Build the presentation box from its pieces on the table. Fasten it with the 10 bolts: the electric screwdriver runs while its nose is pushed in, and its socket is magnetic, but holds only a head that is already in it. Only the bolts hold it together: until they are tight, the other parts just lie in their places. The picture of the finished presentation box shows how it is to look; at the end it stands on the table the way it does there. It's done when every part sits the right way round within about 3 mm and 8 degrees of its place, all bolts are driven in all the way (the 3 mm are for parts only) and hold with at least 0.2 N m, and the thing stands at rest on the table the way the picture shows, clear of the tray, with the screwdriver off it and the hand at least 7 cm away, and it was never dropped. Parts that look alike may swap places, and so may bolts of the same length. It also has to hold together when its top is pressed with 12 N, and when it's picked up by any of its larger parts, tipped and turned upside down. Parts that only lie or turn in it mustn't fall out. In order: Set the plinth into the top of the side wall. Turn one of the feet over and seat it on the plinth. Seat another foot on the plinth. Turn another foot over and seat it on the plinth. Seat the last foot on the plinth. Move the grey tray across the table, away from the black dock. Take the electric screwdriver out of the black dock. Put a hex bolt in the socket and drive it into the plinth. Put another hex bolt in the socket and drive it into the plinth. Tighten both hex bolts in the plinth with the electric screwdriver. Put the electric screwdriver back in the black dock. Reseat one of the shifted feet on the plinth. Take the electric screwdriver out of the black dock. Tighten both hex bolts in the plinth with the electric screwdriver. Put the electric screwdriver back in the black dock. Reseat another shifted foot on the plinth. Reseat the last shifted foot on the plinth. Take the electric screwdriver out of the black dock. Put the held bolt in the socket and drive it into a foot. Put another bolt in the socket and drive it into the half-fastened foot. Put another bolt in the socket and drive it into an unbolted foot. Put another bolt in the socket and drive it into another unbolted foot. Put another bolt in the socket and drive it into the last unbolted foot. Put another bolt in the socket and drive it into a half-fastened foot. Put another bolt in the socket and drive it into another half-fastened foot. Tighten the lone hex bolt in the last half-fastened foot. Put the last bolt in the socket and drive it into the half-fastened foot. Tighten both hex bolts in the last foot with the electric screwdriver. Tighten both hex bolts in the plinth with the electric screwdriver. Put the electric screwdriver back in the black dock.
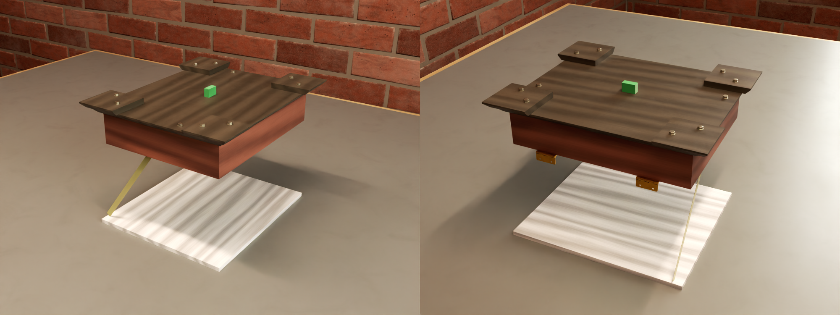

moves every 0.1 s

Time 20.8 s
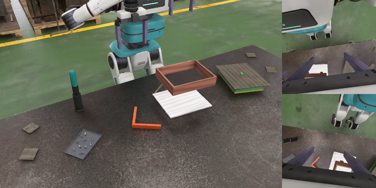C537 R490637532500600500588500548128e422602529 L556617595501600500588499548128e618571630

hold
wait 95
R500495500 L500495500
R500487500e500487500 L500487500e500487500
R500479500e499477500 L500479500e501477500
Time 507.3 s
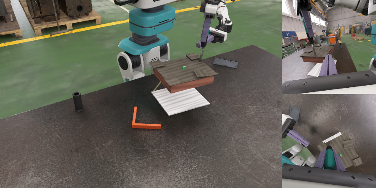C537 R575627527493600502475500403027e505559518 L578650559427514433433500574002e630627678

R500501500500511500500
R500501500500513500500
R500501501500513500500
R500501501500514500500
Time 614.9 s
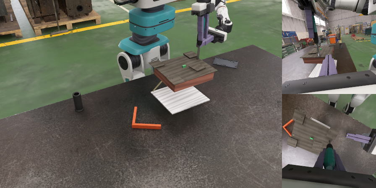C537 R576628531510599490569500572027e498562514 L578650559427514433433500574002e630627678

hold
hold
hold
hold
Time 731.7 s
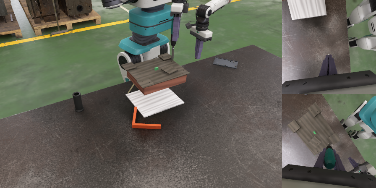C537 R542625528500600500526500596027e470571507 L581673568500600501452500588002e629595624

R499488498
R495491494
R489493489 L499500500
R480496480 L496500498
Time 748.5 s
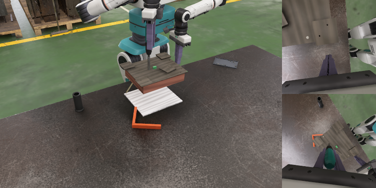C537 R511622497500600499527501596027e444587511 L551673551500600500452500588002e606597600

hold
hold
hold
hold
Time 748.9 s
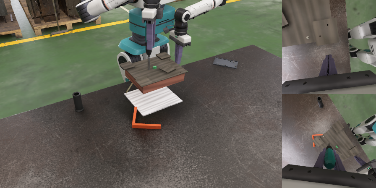C537 R511622497500600499527501596027e444587511 L551673551500600500452500588002e606597600

hold
hold
hold
hold
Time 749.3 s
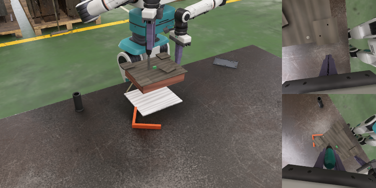C537 R511622497500600499527501596027e444587511 L551673551500600500452500588002e606597600

hold
hold
hold
hold
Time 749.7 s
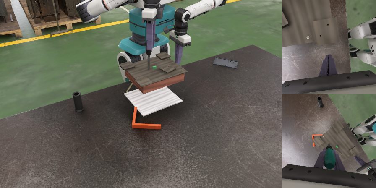C537 R511622497500600499527501596027e444587511 L551673551500600500452500588002e606597600

hold
hold
hold
hold
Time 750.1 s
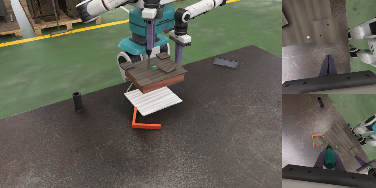C537 R511622497500600499527501596027e444587511 L551673551500600500452500588002e606597600

hold
hold
hold
hold
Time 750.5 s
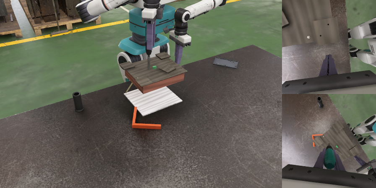C537 R511622497500600499527501596027e444587511 L551673551500600500452500588002e606597600

hold
hold
hold
hold
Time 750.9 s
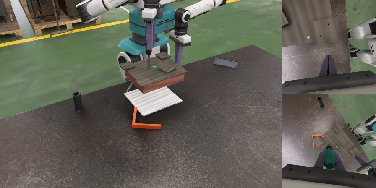C537 R511622497500600499527501596027e444587511 L551673551500600500452500588002e606597600

hold
R500497500 L502500501
R500494501501501500500 L505499503
R501491503501506500500e502492499 L512497506
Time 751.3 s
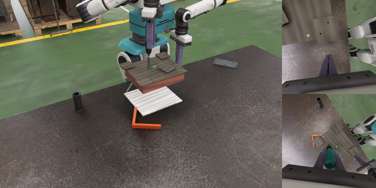C537 R511621497500600500528500596027e445587511 L552672552500600500452500588002e607597601

R503490505500513500500 L518495510e516497511
R506492508499524500500e501487500 L522495515
R508495511500535500500 L525493519e523497519
R509496514500542500500e502485501 L526490520
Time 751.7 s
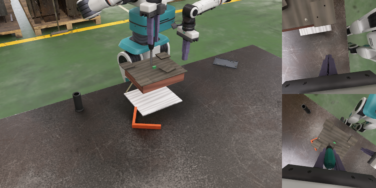C537 R514619501500600500565500576027e446583511 L562670559500600500452500588002e616594608

R509499515501547500500 L526492520
R510496515500549499500 L525491515498500502500
R510499515501549500500e506494498 L522494511495499506500
R510499515501549500500 L517495503491497511500
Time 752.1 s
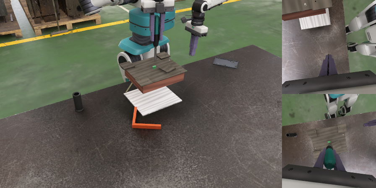C537 R518618507500600500599500511027e448579510 L573666564493600494451502587002e627593620

R510500514500549500500 L512496496487497516500
R510500514500549499500 L509496492484496520500
R510499514500549499500 L508496489482496523500
R510499514500549500500e507493499 L507496489481496524500
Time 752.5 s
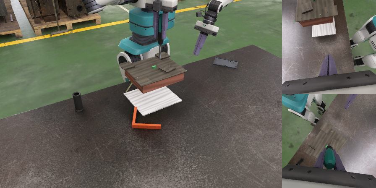C537 R522618513500600499580499440027e451577509 L577664560464588469444506583002e637601643

R510499514501549500500 L508495489481495524500
R510499514501549499500 L508493489482496524500
R510499514500549499500 L509492488483497524500
R510499514500549500500 L510492489483497524500
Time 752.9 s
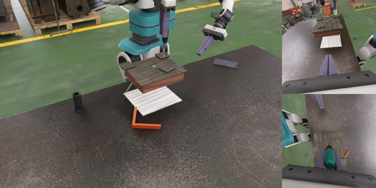C537 R527618519501600499518499402027e455574509 L580661556439558447437505578002e637614663

R510499514500549500500e510489499 L511492491482497524500
R509500514500549500500 L511492492484497523500
R510499515500549499500 L509493494486498521500
R509499514500549499500 L506495495489499515500
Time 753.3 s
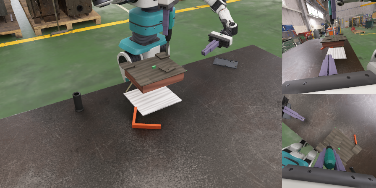C537 R531618526500600499446499416027e460570509 L585658553428522435433501574002e629629670

R509498513500549500500e509488502 L503496497493500509500
R509498514501549500500 L500497499496500505500
R510498514500549500500
R509502514500546500500 L500499500
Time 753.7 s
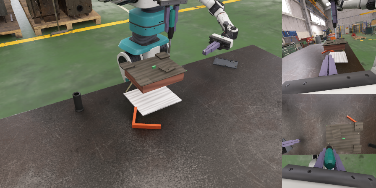C537 R535618532499600499403499474027e465565509 L586657552427514433433501574002e626634670

R507506512500541500500
R506510509500532499500
R505513505500522499500
R503513502500512500500e502500499
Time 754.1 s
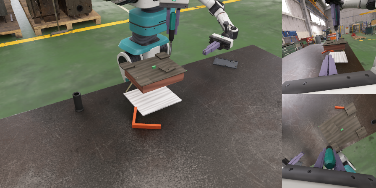C537 R537623536500600499401500517027e468564509 L586657552427514433433501574002e626634670

R501510501
R500505501
hold
hold
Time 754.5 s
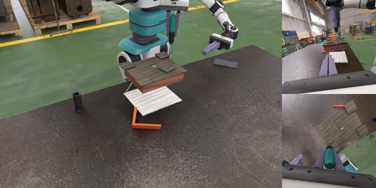C537 R538625536500600499402500519027e468564509 L586657552427514434433501574002e626634670

hold
hold
hold
hold
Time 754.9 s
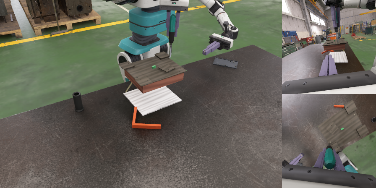C537 R538625536500600499402500518027e468564509 L586657552427514434433501574002e626634670

hold
hold
hold
hold
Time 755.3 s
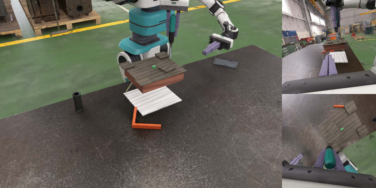C537 R538625536500600499402500518027e468564509 L586657552427514434433501574002e626634670

hold
hold
hold
hold
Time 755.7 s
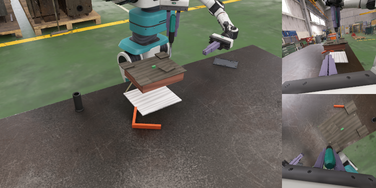C537 R538625536500600499402500518027e468564509 L586657552427514434433501574002e626634670

hold
hold
hold
hold
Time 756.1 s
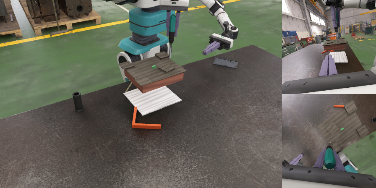C537 R538625536500600499402500518027e468564509 L586657552427514434433501574002e626634670

hold
hold
hold
hold
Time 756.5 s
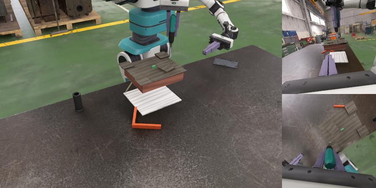C537 R538625536500600499402500518027e468564509 L586657552427514434433501574002e626634670

hold
hold
hold
hold
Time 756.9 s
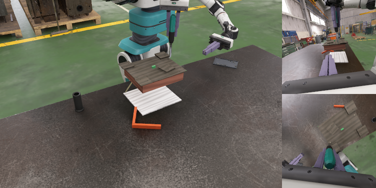C537 R538625536500600499402500518027e468564509 L586657552427514434433501574002e626634670

hold
hold
hold
hold
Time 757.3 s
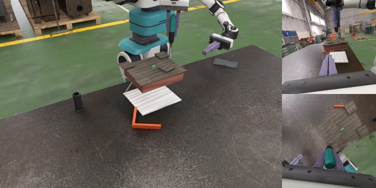C537 R538625536500600499402500518027e468564509 L586657552427514434433501574002e626634670

hold
hold
R500500500
R500502500
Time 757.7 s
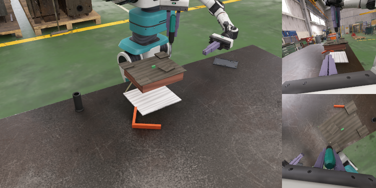C537 R538626536500600499402500518027e468564509 L586657552427514434433501574002e626634670

R499503500
R497503501
R496502501
R496501501
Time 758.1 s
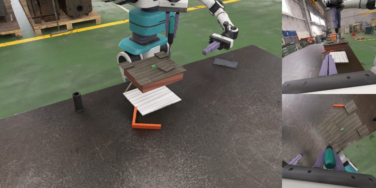C537 R536627536500600499402500518027e467565509 L586657552427514434433501574002e626634670

R496500501
R498500500
hold
hold
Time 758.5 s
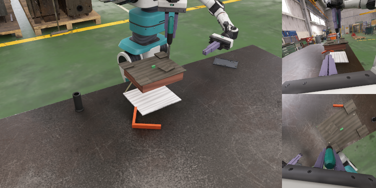C537 R536627536500600499402500518027e466565509 L586657552427514434433501574002e626634670

hold
hold
hold
R499499498
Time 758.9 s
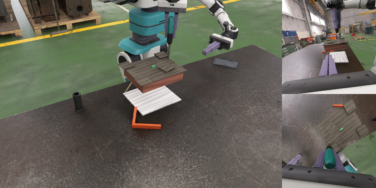C537 R536627536500600499402500518027e466565509 L586657552427514434433501574002e626634670

R498499494
R498500494
R499501497
R501502500
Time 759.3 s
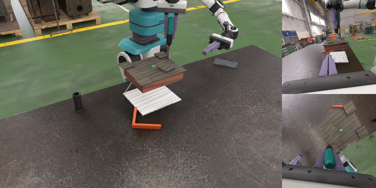C537 R535628534500600500402500518027e465566509 L586657552427514434433501574002e626634670

R501504500
hold
R500503500
hold
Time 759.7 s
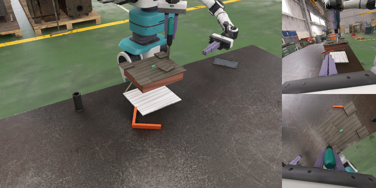C537 R535628534500600499402500519027e466566509 L586657552427514433433501574002e626634670

hold
R499503502
hold
hold
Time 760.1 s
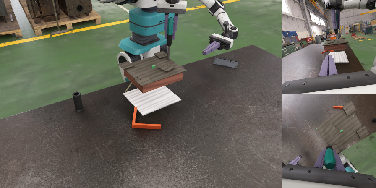C537 R535628534500600498402500519027e465566509 L586657552427514434433501574002e626634670

R500503501
L500500500
R502503502
R501503501
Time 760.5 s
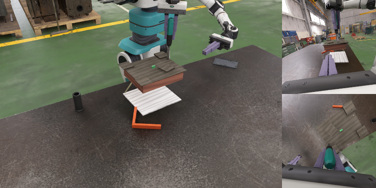C537 R535629534499600499402499519027e466566509 L586657552427514433433501574002e626634670

R500501501
R500500501
R501500501
R501500500
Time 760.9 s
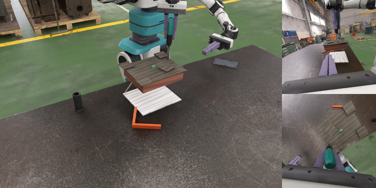C537 R535628534499600499402499519027e466566509 L586657552427514434433501574002e626634670

hold
hold
R501500501
hold
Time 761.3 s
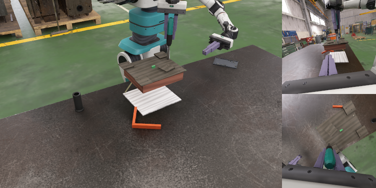C537 R535628534499600499402499519027e466566509 L586657552427514434433501574002e626634670

hold
hold
R501500500
R502499500
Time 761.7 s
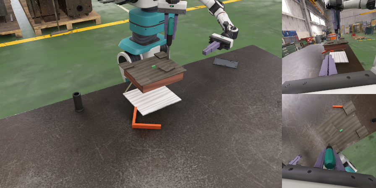C537 R535628534499600499402499518027e466566509 L586657552427514434433501574002e626634670

R503499500
R504499499
R505499499
R506499499
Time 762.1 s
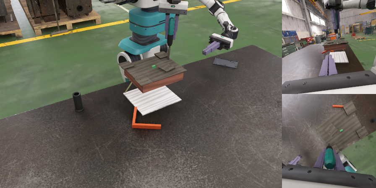C537 R536628534498600500402498518027e467566509 L586657552427514434433501574002e626634670

R507500499
R507500498
R508500498
R509500497
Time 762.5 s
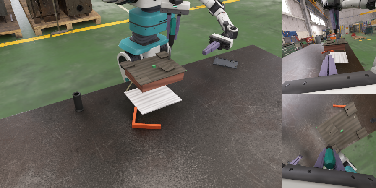C537 R538628534497600500402497518027e470566509 L586657552427514433433501574002e626634670

R509500497
R509500497
R508499497
R508499497
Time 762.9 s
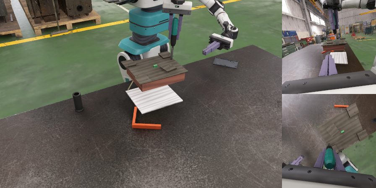C537 R540628534498600500402498518027e471566508 L586657552427514433433501574002e626634670

R507499497
R506499497
R507499497
R507499497
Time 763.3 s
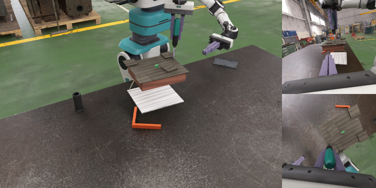C537 R542628533498600501402498518027e473566508 L586657552427514433433501574002e626634670

R507499498
R507500497
R507500497
R507500497
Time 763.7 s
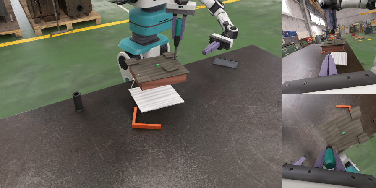C537 R544628533498600501402498518027e475566508 L586657552427514434433501574002e626634670

R507500497
R508500496
R508500496
R508500496
